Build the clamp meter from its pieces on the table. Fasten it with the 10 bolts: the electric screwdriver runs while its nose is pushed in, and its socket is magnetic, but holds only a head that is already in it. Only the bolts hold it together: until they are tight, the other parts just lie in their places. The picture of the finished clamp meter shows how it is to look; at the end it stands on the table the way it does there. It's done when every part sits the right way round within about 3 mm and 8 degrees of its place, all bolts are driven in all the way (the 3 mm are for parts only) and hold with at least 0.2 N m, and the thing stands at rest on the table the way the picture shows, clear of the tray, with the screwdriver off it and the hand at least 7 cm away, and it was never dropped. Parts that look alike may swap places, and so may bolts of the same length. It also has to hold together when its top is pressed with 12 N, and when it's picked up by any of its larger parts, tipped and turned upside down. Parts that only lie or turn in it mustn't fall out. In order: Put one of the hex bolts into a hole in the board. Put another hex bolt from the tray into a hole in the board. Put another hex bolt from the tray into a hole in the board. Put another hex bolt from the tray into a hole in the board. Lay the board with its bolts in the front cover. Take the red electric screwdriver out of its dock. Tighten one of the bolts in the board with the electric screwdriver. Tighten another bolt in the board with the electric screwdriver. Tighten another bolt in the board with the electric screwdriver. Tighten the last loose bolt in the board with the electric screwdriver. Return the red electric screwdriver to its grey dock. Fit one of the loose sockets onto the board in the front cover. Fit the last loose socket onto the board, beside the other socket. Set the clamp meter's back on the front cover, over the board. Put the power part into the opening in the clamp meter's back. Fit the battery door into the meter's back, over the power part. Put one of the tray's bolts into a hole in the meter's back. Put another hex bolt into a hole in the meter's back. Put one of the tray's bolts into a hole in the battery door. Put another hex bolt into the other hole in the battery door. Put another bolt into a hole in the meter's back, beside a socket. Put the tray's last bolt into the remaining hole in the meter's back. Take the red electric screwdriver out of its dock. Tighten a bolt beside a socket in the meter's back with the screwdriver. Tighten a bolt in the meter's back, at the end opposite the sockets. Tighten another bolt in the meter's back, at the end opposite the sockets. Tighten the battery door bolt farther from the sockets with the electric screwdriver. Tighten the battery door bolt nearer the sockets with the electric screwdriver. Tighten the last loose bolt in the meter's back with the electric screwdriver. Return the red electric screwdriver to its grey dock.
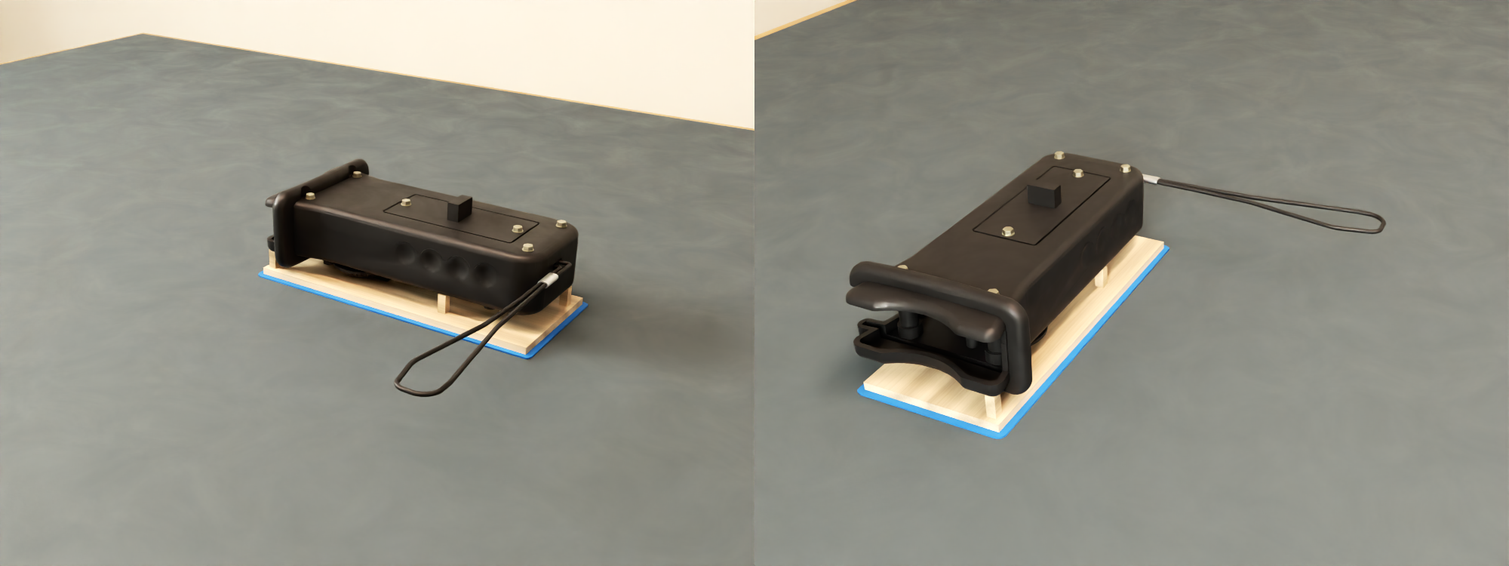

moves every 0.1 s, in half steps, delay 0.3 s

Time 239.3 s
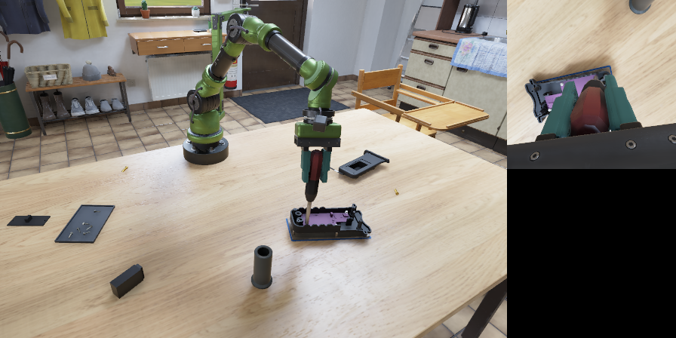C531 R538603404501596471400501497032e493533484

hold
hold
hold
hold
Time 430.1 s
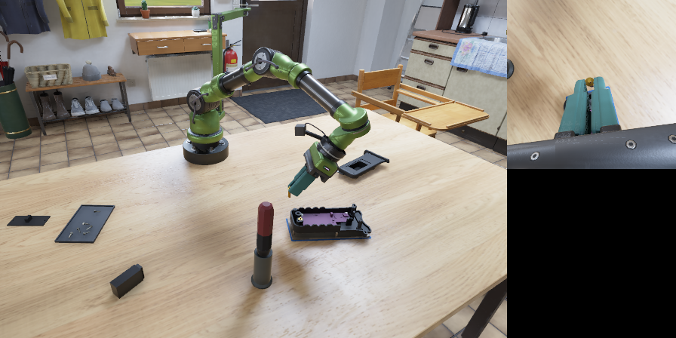C531 R530621418444583499498500600009e513556476

R498512498
R500502500500500500500
R500500500
hold
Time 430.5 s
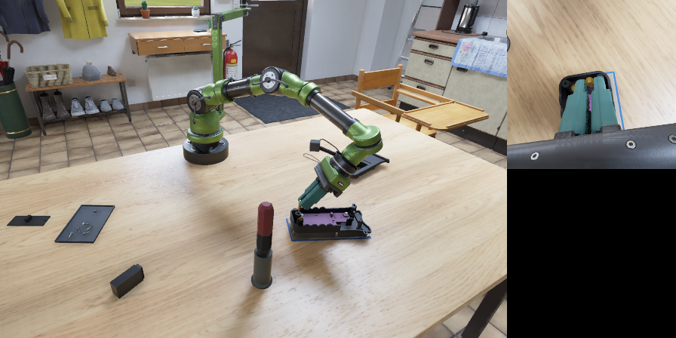C531 R535630416442581495492500600009e517565475

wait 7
R500502500
R500508500
R500512502
R500508502
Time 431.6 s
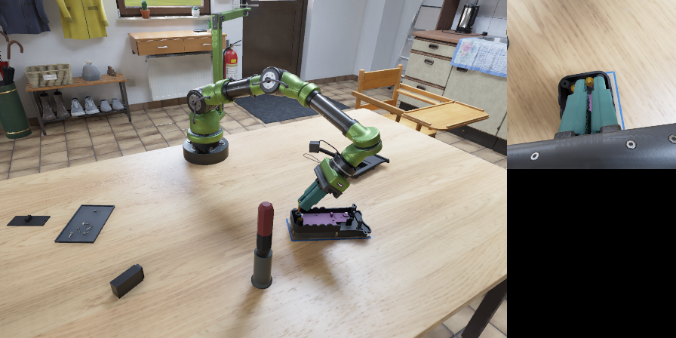C531 R535630416441581495492500600009e517565475

R500506502
hold
R500504500
R500508500
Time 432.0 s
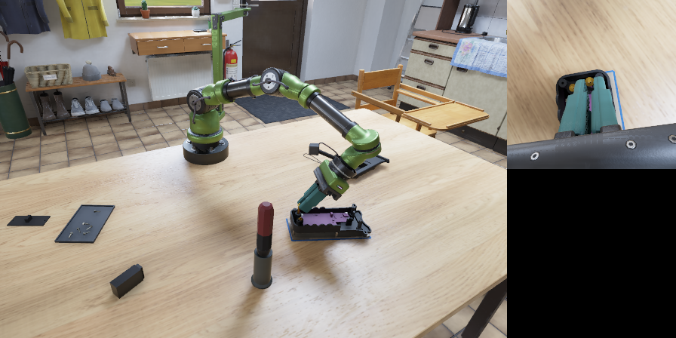C531 R535632416441581495492500600009e518566475

R500512500
R500512500
R502512500
R502510500
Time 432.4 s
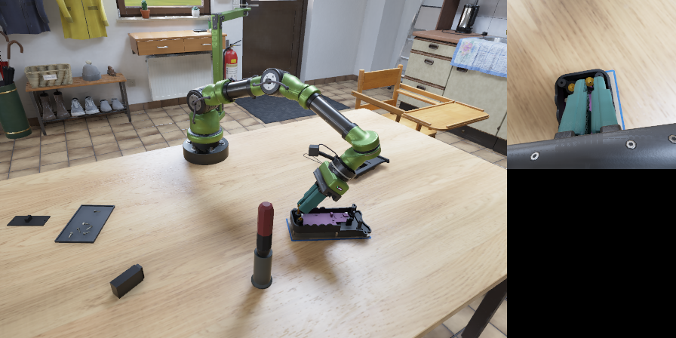C531 R535633416441581495491500600009e518567474

hold
hold
hold
hold
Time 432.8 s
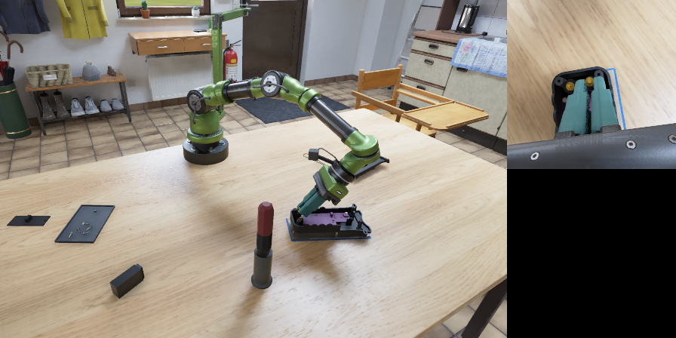C531 R535635416441581495492500600009e518568474

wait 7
R500502500500500500514
R500502500500500500506
hold
hold
hold
hold
hold
hold
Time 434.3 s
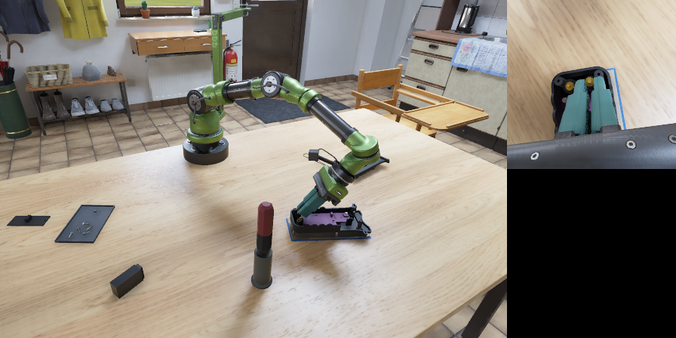C531 R535636416441581495492500600009e518568474

hold
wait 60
R502494500
R502480502
R512472510499498496540
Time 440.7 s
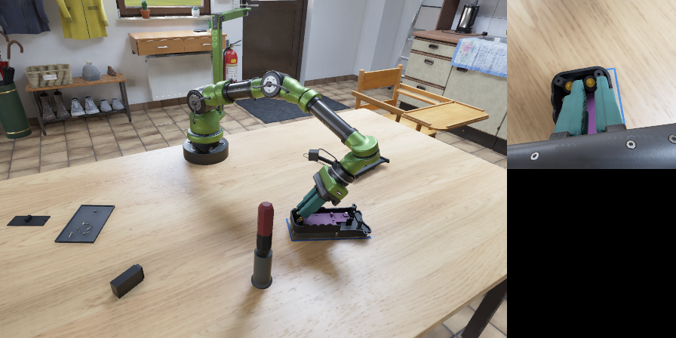C531 R535636416441581495492500600015e518568474

R530474526501492492540
R551482543502488490540
R566490558502486486540
R573494567501484484540
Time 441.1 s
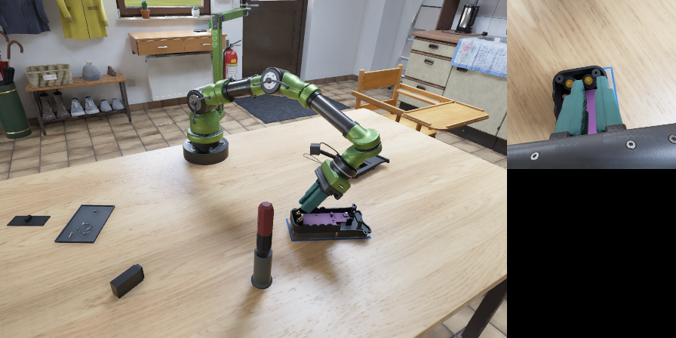C531 R537631418443582494490500600015e518566475

R576492573503484483540
R575492575505484483528
R571496576505484483500
R569496576505484483500
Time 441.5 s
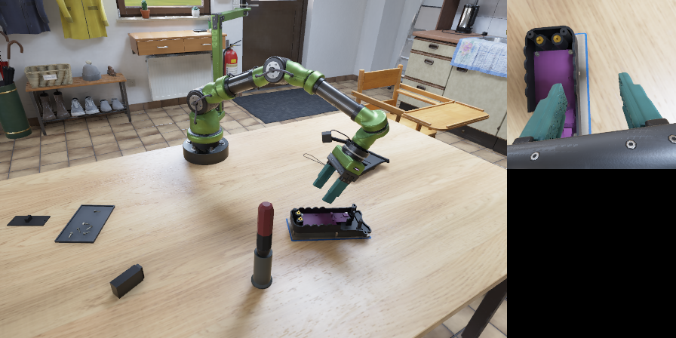C531 R552629431453588490479500598069e519560483

R569494578505484483500
R569494578506482485500
R567498579506482485500
R563498579508484485500
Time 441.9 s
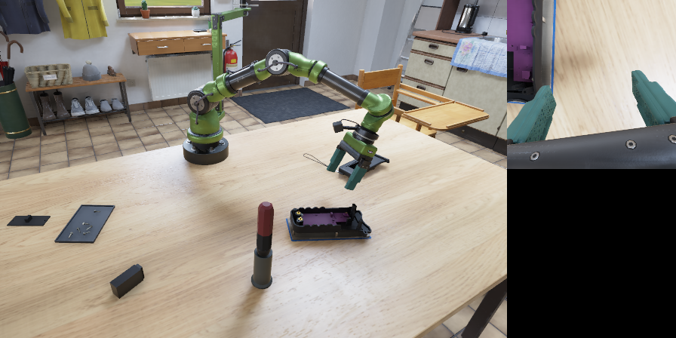C531 R568628448466593488467500594090e521556491

R561496581510484484500
R562496583509482482500
R560496584510482484500
R556494586510484484500
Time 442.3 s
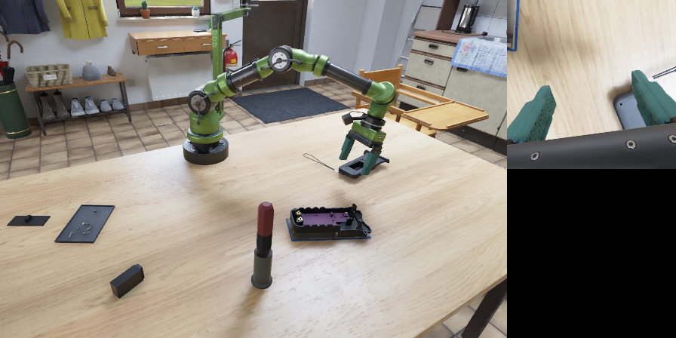C531 R582627466479597489455500589090e523555497

R554496589510482484500
R550500583510484486500
R541512568508486489500
R530524548507490491500
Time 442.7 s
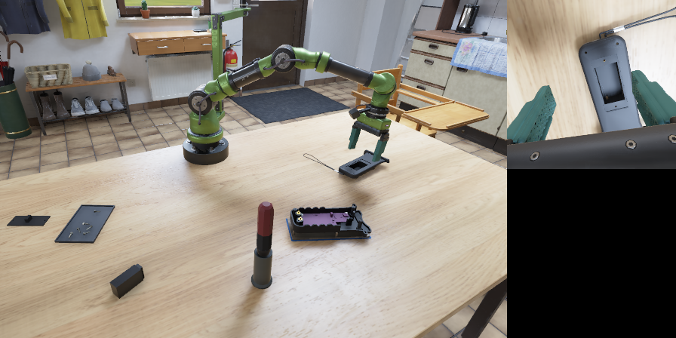C531 R595626485492600494443500582090e524555503

R514534522
R503530504
hold
hold
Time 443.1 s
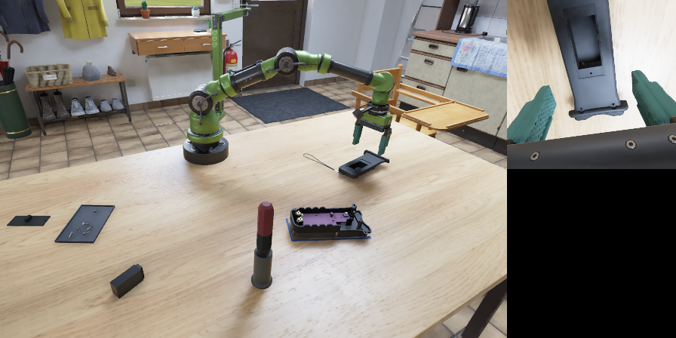C531 R603629499500600500435500576090e527558507

R500500500
hold
hold
hold
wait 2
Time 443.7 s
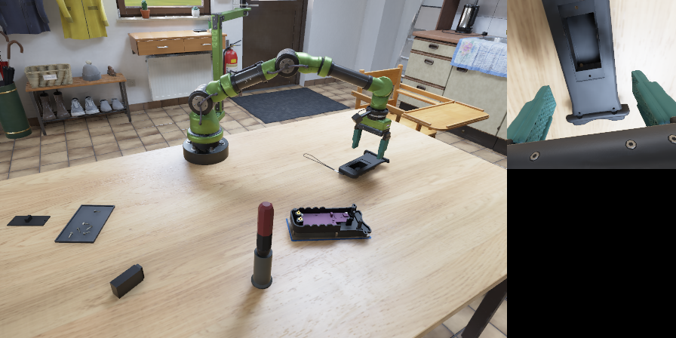C531 R603632499500600500435500576090e527559507

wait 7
R502506500
R502516498
R502526498502502500500
R502534498
R502536498500502500500
R500532500
R500524502
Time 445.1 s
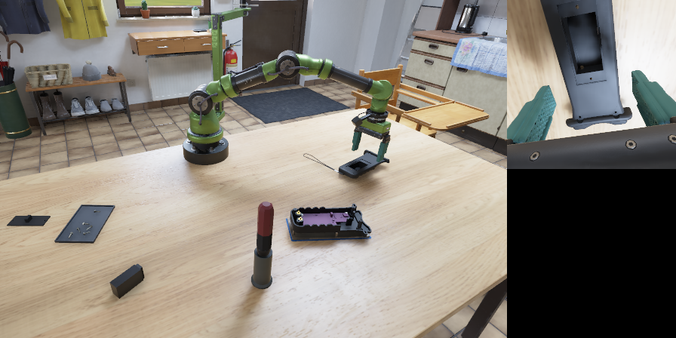C531 R603637498500600500436500577090e528562506

R500518502
R500512500
hold
hold
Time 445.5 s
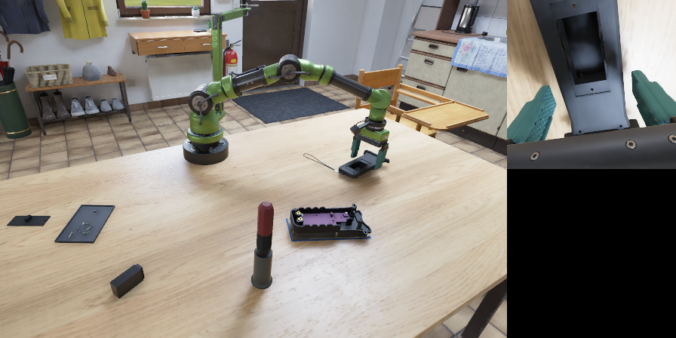C531 R604642498500600500437500577090e529564506

R500500500500500500460
R500500500500500500460
R500500500500500500460
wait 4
R500500500500500500460
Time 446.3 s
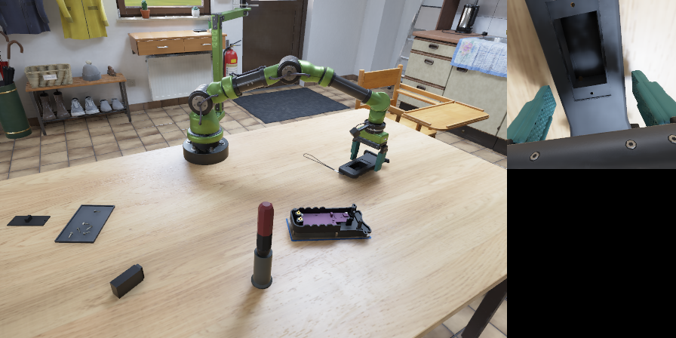C531 R604644498500600500437500577090e530564506

R500500500500500500490
R500500500500500500490
R500500500500500500490
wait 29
R500498500
R500484500
R500468500
R494454491500502500500
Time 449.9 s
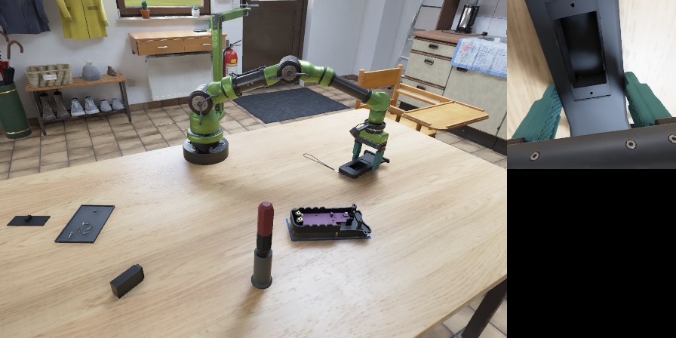C531 R604644498500600500437500577073e530564506

R484450478500506500500
R471460454500514500500
R455476432500520500500
R447482421500522500500
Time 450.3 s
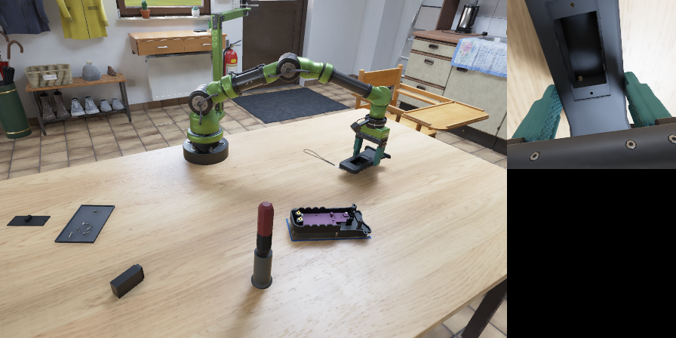C531 R603638498500600500437500578073e528561506

R443484420500522502500
R439484421500522502500
R437484423500524500500
R437482423498524500500
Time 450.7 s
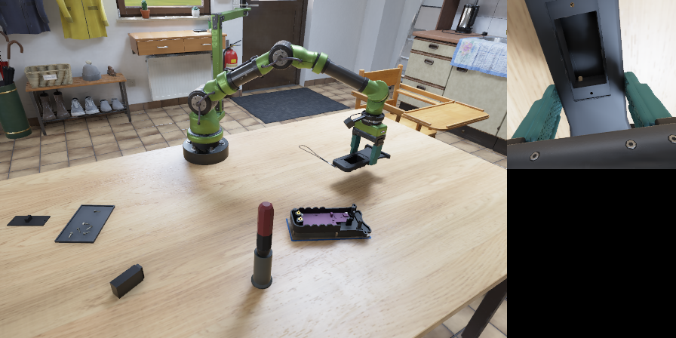C531 R594631484501600500448500585073e521551501

R438482425500522502500
R436482425500522502500
R432484426500522500500
R430484430500522500500
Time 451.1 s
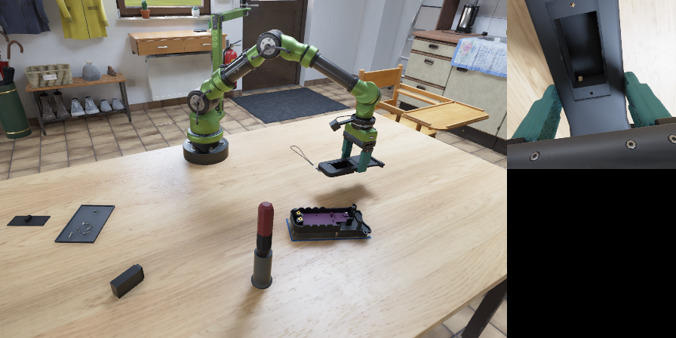C531 R581628467500600500464500593073e513543494

R430484430500520502500
R439490435500518502500
R452498441500514500500
R474508451498508500500
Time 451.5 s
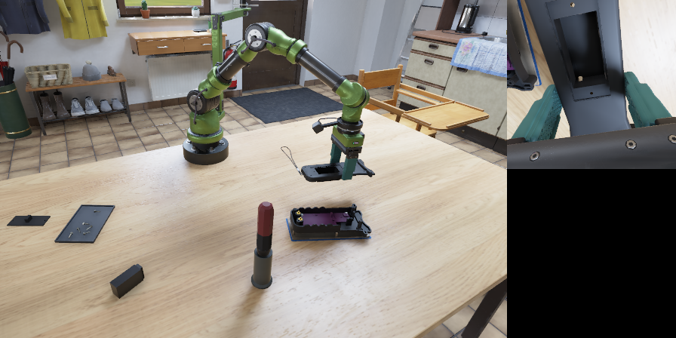C531 R566624450500600500481500598073e505538489

R492516465
R501512482
R501504494500500500500
hold
